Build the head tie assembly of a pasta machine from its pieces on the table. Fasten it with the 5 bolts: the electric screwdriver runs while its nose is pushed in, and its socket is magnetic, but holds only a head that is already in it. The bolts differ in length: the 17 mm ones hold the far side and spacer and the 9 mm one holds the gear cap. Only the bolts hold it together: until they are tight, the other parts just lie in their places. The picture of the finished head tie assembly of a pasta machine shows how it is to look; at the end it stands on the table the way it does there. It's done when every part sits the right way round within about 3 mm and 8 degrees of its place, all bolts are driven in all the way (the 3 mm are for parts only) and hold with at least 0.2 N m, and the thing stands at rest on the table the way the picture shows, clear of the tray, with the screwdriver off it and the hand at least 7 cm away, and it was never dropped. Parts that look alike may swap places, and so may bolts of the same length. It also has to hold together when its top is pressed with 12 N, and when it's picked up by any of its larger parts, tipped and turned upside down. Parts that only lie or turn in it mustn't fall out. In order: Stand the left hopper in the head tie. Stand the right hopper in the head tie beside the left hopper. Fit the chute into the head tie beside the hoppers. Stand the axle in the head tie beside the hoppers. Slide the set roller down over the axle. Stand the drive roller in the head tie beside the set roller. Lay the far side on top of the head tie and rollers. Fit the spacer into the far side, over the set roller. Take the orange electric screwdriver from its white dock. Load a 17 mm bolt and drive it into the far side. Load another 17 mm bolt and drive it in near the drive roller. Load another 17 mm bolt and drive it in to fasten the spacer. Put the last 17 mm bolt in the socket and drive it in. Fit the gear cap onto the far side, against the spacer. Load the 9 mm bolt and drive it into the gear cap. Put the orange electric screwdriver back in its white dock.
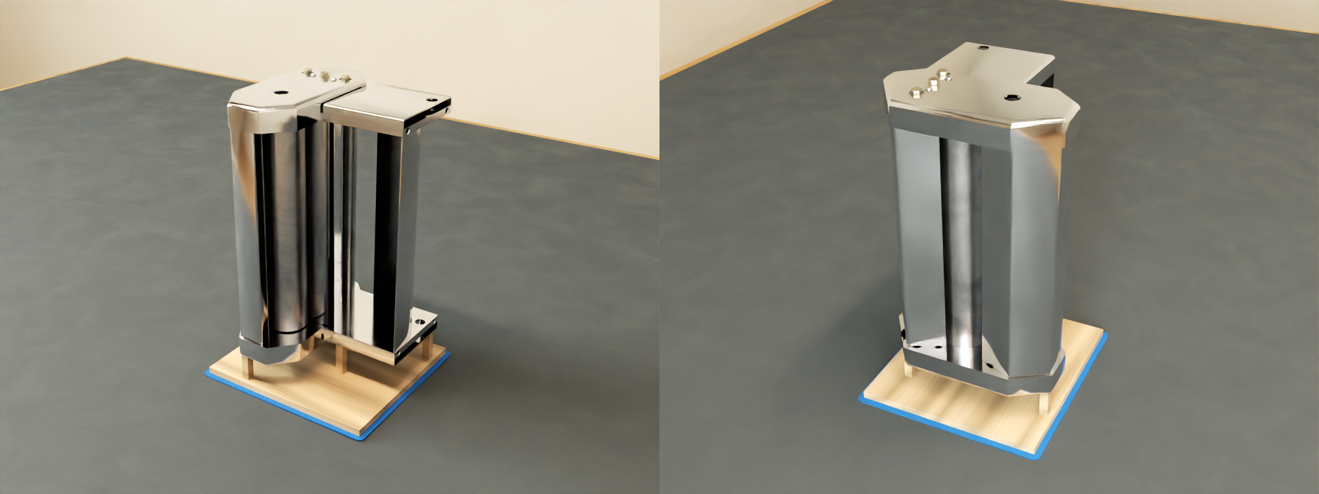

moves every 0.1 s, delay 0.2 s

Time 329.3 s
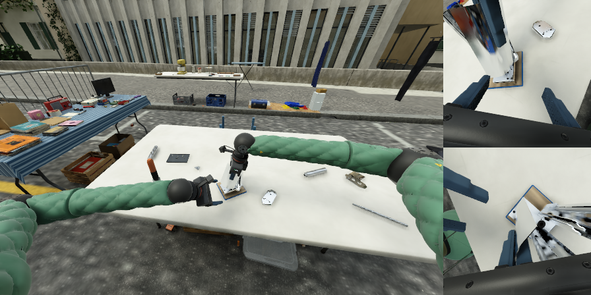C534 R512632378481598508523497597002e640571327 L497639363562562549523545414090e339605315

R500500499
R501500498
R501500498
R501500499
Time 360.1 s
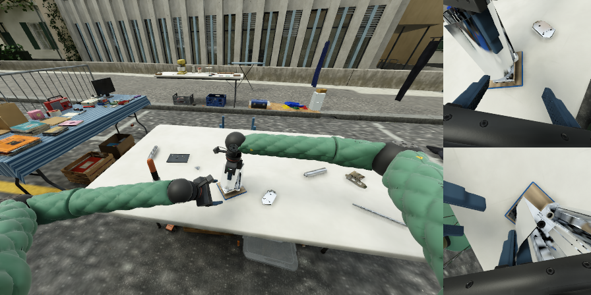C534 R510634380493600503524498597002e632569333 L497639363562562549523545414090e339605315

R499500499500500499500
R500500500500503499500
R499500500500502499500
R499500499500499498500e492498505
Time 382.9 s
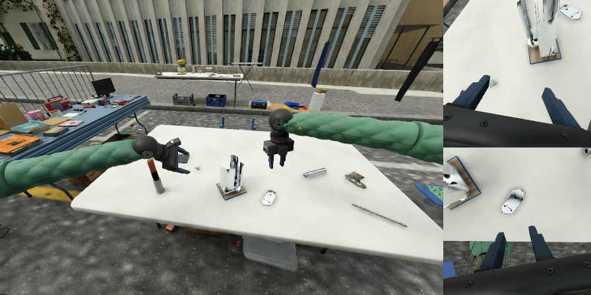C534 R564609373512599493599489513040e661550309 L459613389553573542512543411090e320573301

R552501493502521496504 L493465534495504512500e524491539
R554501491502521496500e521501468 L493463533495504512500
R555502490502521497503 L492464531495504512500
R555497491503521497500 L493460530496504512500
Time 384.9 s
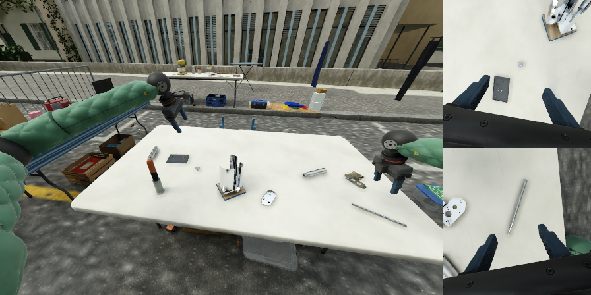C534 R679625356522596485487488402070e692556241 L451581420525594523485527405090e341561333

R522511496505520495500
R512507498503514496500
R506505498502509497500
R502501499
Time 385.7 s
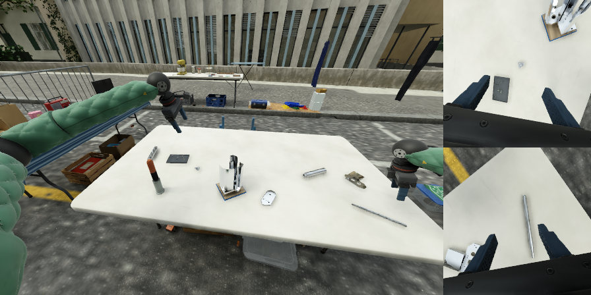C534 R693633354526595484447500415070e692558238 L451581420525594523485527405090e341561332

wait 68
R499498499500500500489
R497507497502501503500
R495519495505502506473
R495530493507502510500
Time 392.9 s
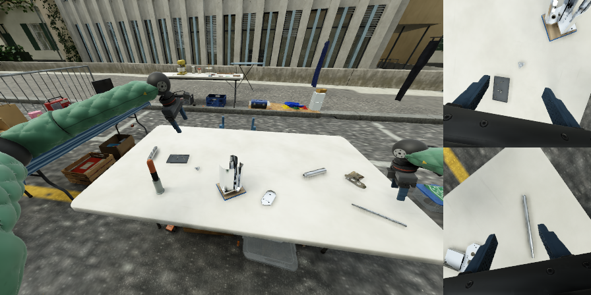C534 R693633354525596484447500415070e692558238 L451581420525594523485527405090e341561332

R496535493508502512493
R496537493508503512500
R495535494507503510500
R495529494505502507500e500504501
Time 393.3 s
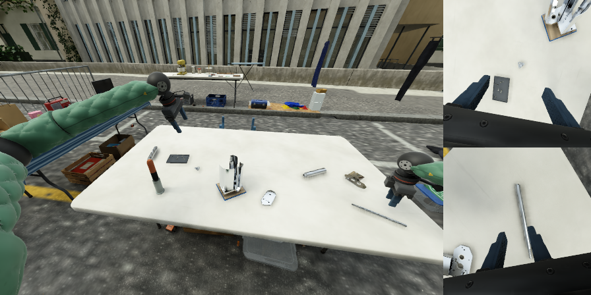C534 R691647352510599494444500417036e693561233 L451581420525594523485527405090e341561333

R497525495504501505500
R498519498
R499517498 L499498499
R499512499
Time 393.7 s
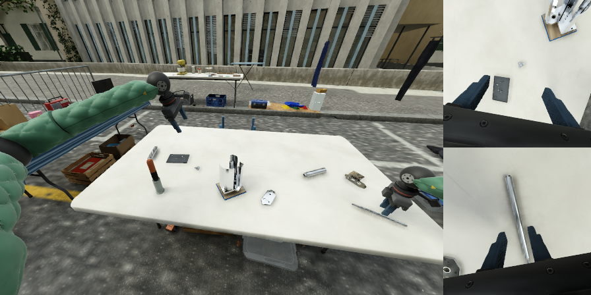C534 R690660350500600501442500418036e693562230 L451580420525594523485527405090e341560333

R499508498
R499504499
R499501499
R499500499
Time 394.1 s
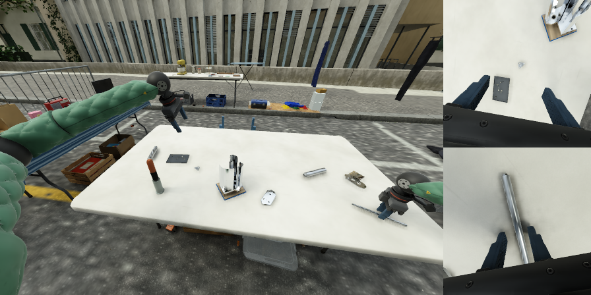C534 R690666350500600501442500418036e693564231 L451580420525594523485527405090e341560333

hold
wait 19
R499498499500500500464
hold
hold
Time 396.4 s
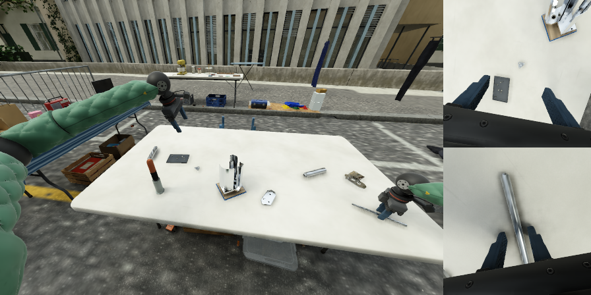C534 R690667350500600501442501418036e693564231 L451580420525594523485527405090e341560333

hold
hold
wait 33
R499496500 L500498499500499500503
R499484499 L504497499498495498500
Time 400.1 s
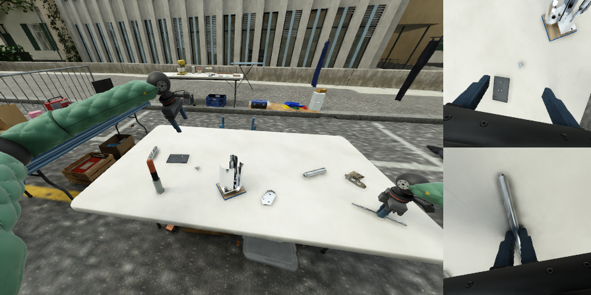C534 R690667350500600501442500418011e693564231 L451580420525594523485527405090e341560333

R499471499 L510496498495489496493
R498466499500499501500 L518493498492483495500
R495466500501496501500 L524490499490478494485
R490467502502491502500 L527490500488474494500
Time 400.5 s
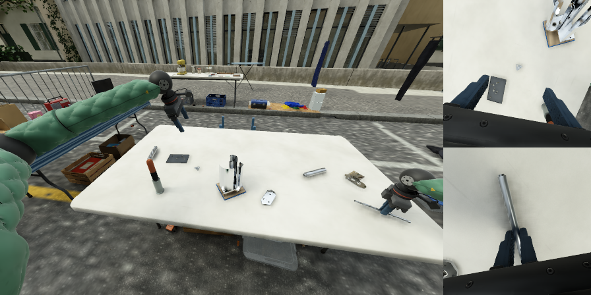C534 R690659349500600501442500418011e693563229 L455579420526594521497522403091e342560334

R486467505503485504500 L529490499487472494495e526496523
R481468508504479506500 L529488498486472494500
R476471510506474506500 L528486497486472494494
R469472513509470506500 L529487498486472495500
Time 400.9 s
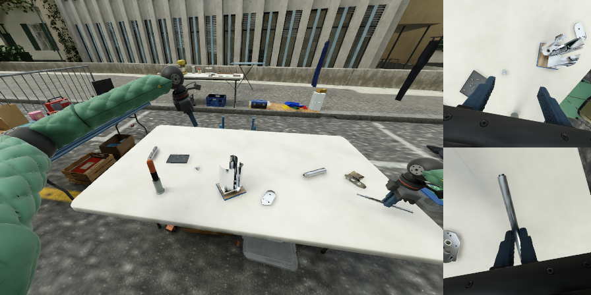C534 R685646351494600504458501409011e693561226 L468576420528595514538503407073e351560343

R462472515510469506500 L530487499486472495495
R457475518510470506500 L530488499486472496500
R452476521511470505500 L530488499486471497495e529492519
R452477520512473504500 L529489500486472498500
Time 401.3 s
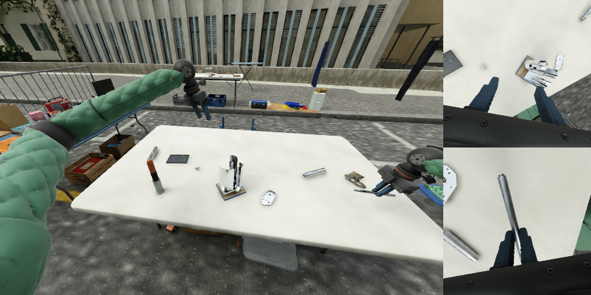C534 R671635358482598511502512401011e693559226 L482570419531595505572480434062e362558350

R450476519512474503500 L530487499485472498494
R449476520513474503500 L532488496485471498500
R451478520513476503500e497499527 L530488496485472499495
R451479518513477502500 L529488496485473500500
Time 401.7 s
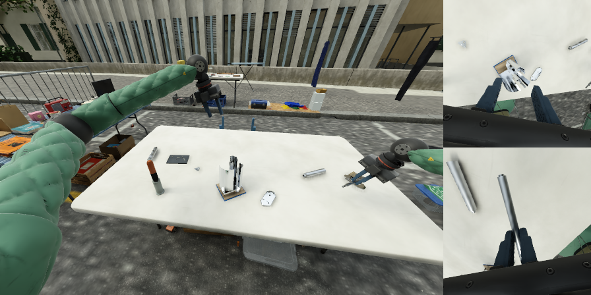C534 R649626367470594518541530414011e692560232 L496566419533594498592467477051e373554357

R450479517514478501500 L529487497485472500495e531490514
R449481517514478501500e495502529 L530487498484472501500
R450480518514479501500 L530487498484473501494
R452478520515479500500 L529487498484473502500
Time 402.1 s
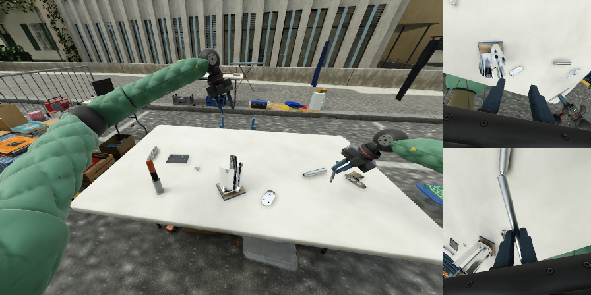C534 R627616376461589525567546442011e691559241 L510560418536593490591468526041e384549362

R452478520516479500500 L528486498483472503500
R452477518517480500500e491502532 L528486497484473503500
R451477516518480499500 L529487497484473503500
R452478516519480499500 L528487497483473504500
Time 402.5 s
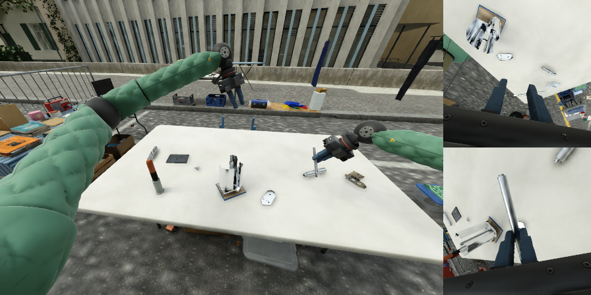C534 R606608385452582530580555478011e689559252 L523555418538591482572483567035e396544366

R455479517519480499500 L526487498484475504500
R454477519521479498500e487504534 L524488498486479504500
R451474520523479497500 L519491498489483504500
R452473519524480496500 L512494498492489502500
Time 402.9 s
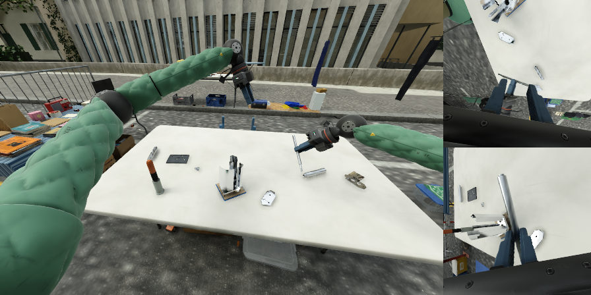C534 R586600393443574536582553520011e685561264 L536551417541588475541507591035e407540369

R454473517526480496500 L507495498495493501500
R460474515526481496500e486509528 L503496499498496501500
R466476513526482496500
R475479509523485496500
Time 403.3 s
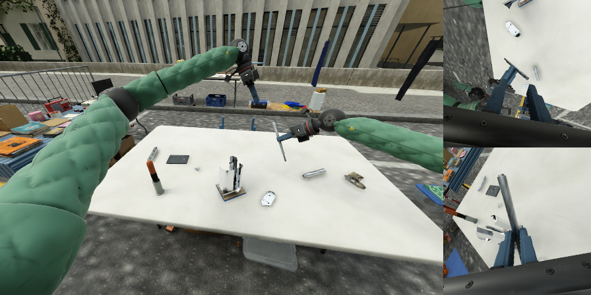C534 R566590401435563543572532562011e680563277 L541550417541587472526518595035e413537369

R484482506518489497500
R489487503513493498500
R492491502508496499500 L498499498
R495495501504498499500
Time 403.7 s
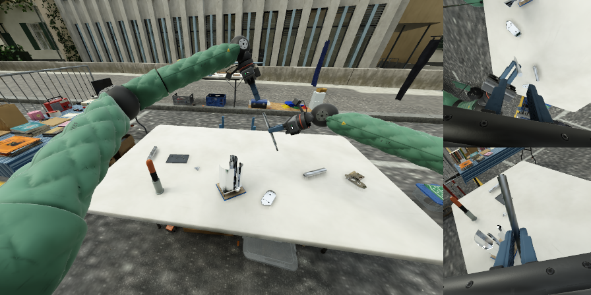C534 R557581406429553547558505581011e677564283 L542548417541587472525518595035e414536369

hold
hold
hold
hold
hold
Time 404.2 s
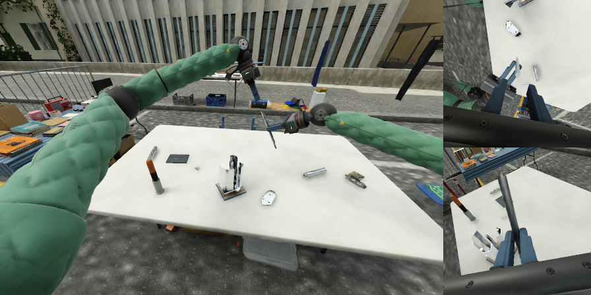C534 R555580407429551548556500583011e676565284 L541549417541587472525518595035e413536369

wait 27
L500503498503506497500
L501508497506513495500
L503512496508518493500
L505514495510521492500
L507517494508517493500
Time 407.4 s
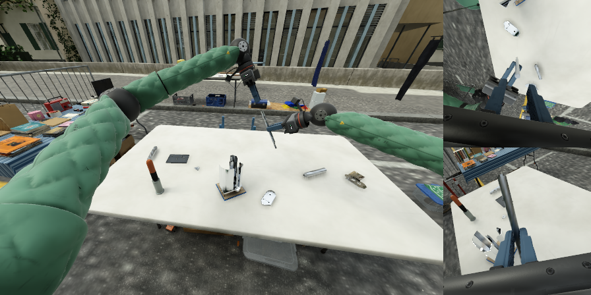C534 R555580407429551548556500583011e676565285 L542551416542586472535513593035e413539370

L508516493505511496500
L507515494503506498500
L506511495
L503508496
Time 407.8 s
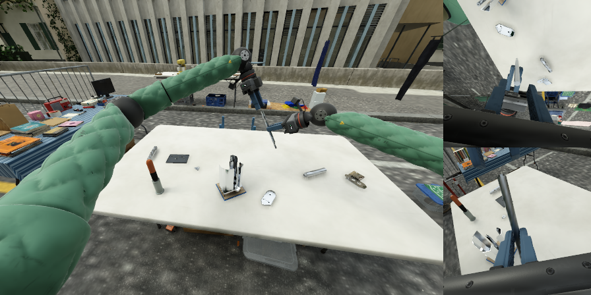C534 R555580407429551548556500583011e676565284 L546558414543586471557499582035e415545371

L502506496
L501504496
L501502496
hold
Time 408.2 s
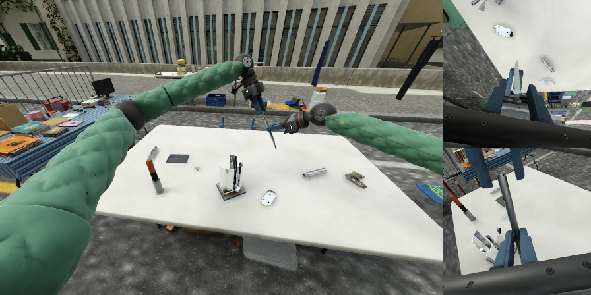C534 R555580407429551548556500583011e676565285 L548563413543586471559498581035e415548371

hold
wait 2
L499499499
hold
hold
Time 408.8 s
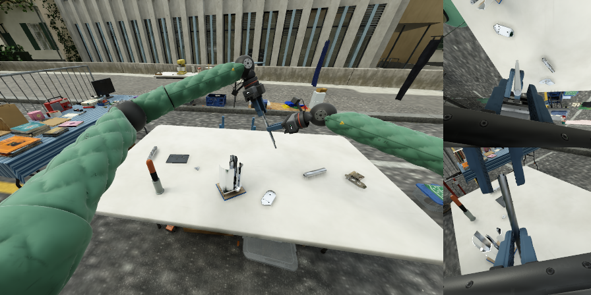C534 R555580407429551548556500583011e676565285 L548564412543586471559498581035e415549371

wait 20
L498498499498496501500
L498498499495491503500
L498498498492485505500
L499499498490480507500
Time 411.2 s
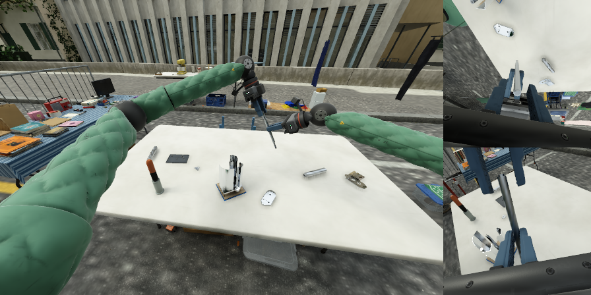C534 R555580407429551548556500583011e676565285 L548564412543586471557499582035e415548371

L499499498488477508500
L499498499488475508500
L498498499488475509500
L498498499487475509500
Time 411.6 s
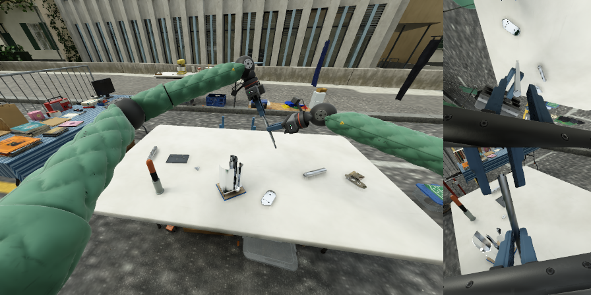C534 R555580407429551548556500583011e676565285 L548564412543585471531517594035e415546371

L498498499489479507500
L498498499493486505500
L499498498495490503500e505481499
L500499498495491503500e505455494
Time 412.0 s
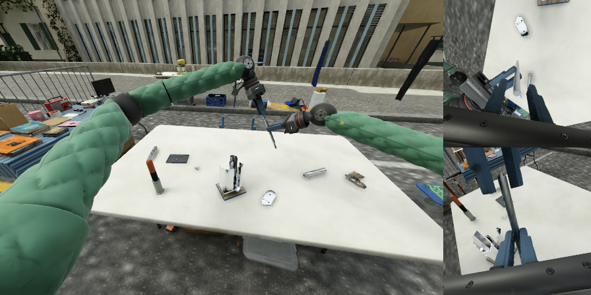C534 R555580407429551548556500583011e676565285 L548564412543586471493536593035e414541370

L499498498495490503500e507440489
R499497498 L498498499496490503500e512443488
L497497500497492503465e514457490
L498498500498496501500
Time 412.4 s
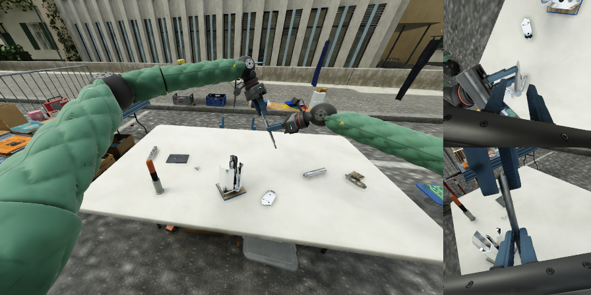C534 R555580406429551548556500583011e676565284 L548565411543585470477542588035e413523366

Le510500502
L498500500500500500500
hold
hold
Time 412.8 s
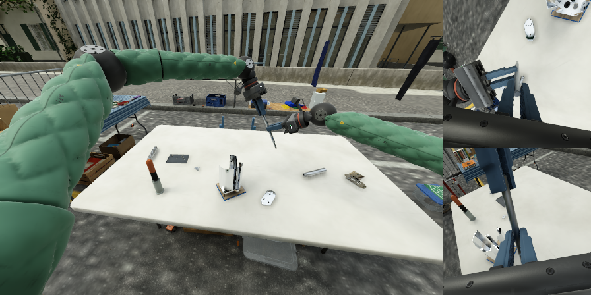C534 R555580407429552548556500583011e676565285 L548564412543585470469545584012e414510363

hold
hold
hold
hold
